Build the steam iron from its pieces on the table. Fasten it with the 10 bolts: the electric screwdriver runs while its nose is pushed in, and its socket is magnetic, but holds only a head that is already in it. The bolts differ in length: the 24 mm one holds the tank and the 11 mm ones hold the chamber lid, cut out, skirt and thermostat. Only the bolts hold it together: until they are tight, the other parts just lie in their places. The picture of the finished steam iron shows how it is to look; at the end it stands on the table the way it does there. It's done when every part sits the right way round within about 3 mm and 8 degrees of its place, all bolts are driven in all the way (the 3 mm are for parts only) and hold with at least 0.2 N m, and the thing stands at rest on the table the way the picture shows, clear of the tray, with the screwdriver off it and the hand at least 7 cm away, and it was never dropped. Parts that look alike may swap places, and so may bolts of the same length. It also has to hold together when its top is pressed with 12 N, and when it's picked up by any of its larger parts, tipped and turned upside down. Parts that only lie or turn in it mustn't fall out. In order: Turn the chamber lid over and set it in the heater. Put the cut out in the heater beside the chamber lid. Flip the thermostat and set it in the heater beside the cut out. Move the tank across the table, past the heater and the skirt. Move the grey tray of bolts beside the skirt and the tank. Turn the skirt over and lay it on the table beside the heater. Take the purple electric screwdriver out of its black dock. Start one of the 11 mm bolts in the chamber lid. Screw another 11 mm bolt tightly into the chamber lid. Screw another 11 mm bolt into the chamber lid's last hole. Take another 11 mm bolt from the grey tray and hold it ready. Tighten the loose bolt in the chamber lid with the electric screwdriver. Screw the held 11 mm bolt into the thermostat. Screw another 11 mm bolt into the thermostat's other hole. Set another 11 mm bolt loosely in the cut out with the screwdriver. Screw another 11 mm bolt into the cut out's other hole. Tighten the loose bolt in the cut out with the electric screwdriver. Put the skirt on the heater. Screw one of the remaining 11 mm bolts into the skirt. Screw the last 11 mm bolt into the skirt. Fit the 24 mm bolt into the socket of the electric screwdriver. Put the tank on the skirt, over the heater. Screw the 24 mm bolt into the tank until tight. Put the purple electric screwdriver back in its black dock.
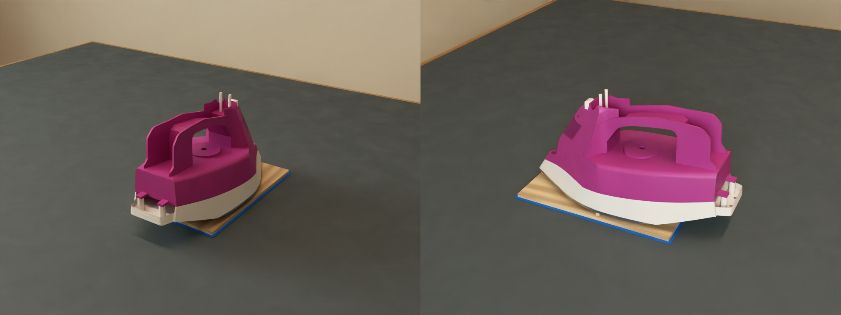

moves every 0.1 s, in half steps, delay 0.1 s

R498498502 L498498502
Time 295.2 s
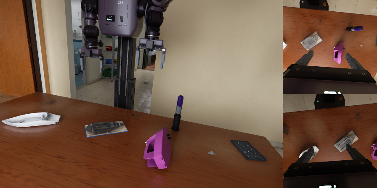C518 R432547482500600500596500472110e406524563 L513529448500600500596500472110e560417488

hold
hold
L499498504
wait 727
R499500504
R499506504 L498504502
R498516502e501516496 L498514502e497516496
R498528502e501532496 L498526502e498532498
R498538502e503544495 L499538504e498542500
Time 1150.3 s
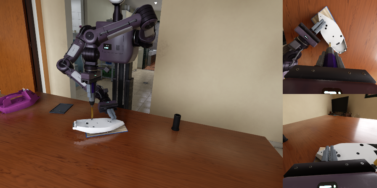C518 R471606451551531420415500447004e371553532 L440575450500600500472500404029e504470469

L500506502
L500502502
L501502504
L501502504
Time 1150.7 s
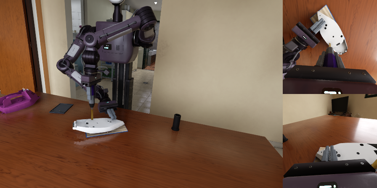C518 R471606451551531420415500447004e371553532 L440578450500600500472500404029e504472468

hold
hold
hold
hold
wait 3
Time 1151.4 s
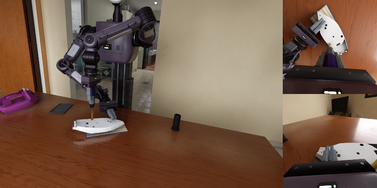C518 R471606451551531420415500447004e371553532 L440578450500600500472500404029e504472468

hold
L500498502
L500500502
L500504502
L500506502
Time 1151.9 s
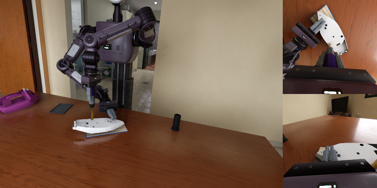C518 R471606451551531420415500447004e371553532 L440578450500600500472500404029e504472468

L500506502
L500508502
L500508502
L500508502
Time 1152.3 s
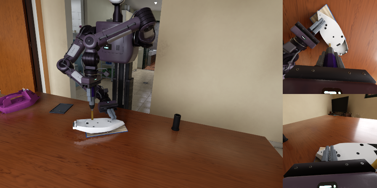C518 R471606452551531420415500447004e371553532 L440580450500600500472501404029e503473468

L500502502
L500500502
hold
hold
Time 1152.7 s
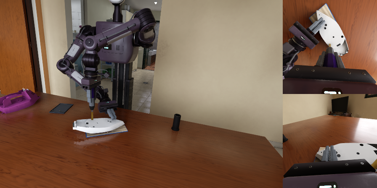C518 R471606451551531420415500447004e371553532 L440581450500600500472500404029e503474468

hold
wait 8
L498498502
L497498504
L499498504
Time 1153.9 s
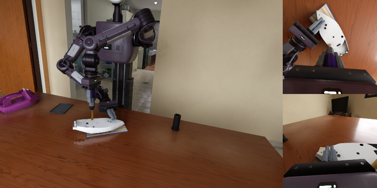C518 R471606451551531420415500447004e371553532 L440581450500600500472500404029e503474468

L502498502
L504498501
L504498499
L502498500
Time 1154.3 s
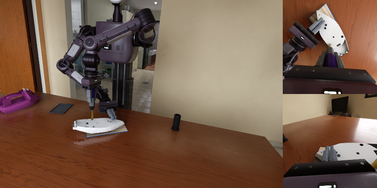C518 R471606451551531420415500447004e371553532 L440581450500600500472500404029e503474468

L498498500
L496498501
hold
L498498502
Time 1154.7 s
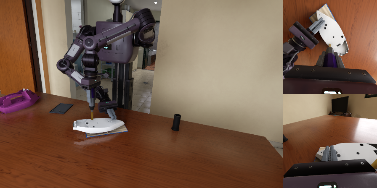C518 R471606451551531420415500447004e371553532 L440581450500600501472501404029e503474468

L501498504
L503498506
hold
L502498502
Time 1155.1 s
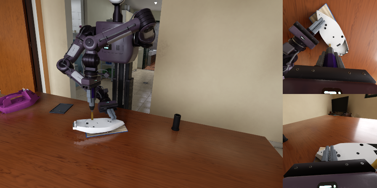C518 R471606451551531420415500447004e371553532 L440581450500600500472500404029e503474468

hold
L500498498
hold
L500498502
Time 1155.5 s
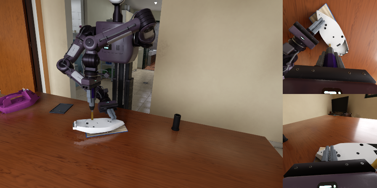C518 R471606451551531420415500447004e371553532 L440581450500600501472501404029e503474468

L499498504
L499498506
L499498506
L499498506
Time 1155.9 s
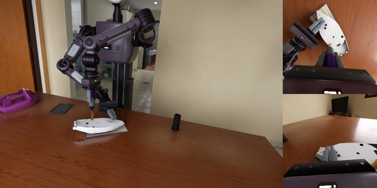C518 R471606451551531420415500447004e371553532 L440581450500600500472500404029e503474468

hold
hold
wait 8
R498502502
R499508504 L500498502
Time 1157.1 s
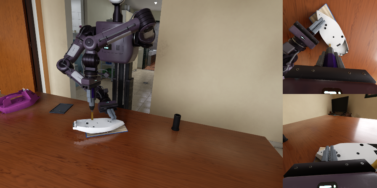C518 R471606451551531420415500447004e371553532 L440581451500600499472499404029e503474468

R499514504 L500498500
R499516504
R499516506
R499518506 L500500502
